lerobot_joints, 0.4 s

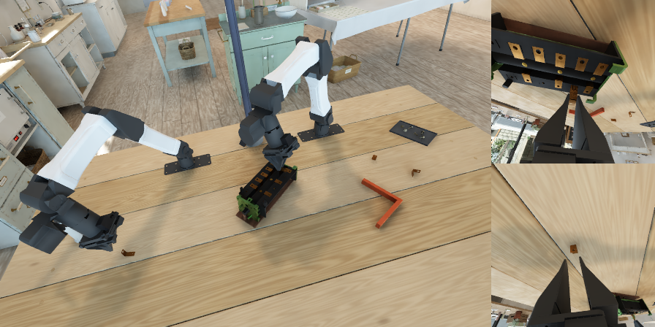R joints -35 35 70 82 73 -113, 402 -531 65, 8 30 -95, -97 23 -1, 22. L joints 55 20 83 78 117 94, 297 25 109, 37 28 -89, -62 78 -1, 13. Camera 820 -148 682, -70 9 -70, 23 97 -11
{"right_j1.pos": -35.5, "right_j2.pos": 35.2, "right_j3.pos": 70.1, "right_j4.pos": 81.5, "right_j5.pos": 73.2, "right_j6.pos": -113.4, "right_grip.pos": 30, "left_j1.pos": 55.4, "left_j2.pos": 20.4, "left_j3.pos": 82.9, "left_j4.pos": 78.3, "left_j5.pos": 117.5, "left_j6.pos": 94.4, "left_grip.pos": 18}

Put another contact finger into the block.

{"right_j1.pos": -35.5, "right_j2.pos": 35.2, "right_j3.pos": 70.1, "right_j4.pos": 81.5, "right_j5.pos": 73.2, "right_j6.pos": -113.4, "right_grip.pos": 30, "left_j1.pos": 55.3, "left_j2.pos": 20.3, "left_j3.pos": 86.7, "left_j4.pos": 74.3, "left_j5.pos": 117.3, "left_j6.pos": 94.1, "left_grip.pos": 16}
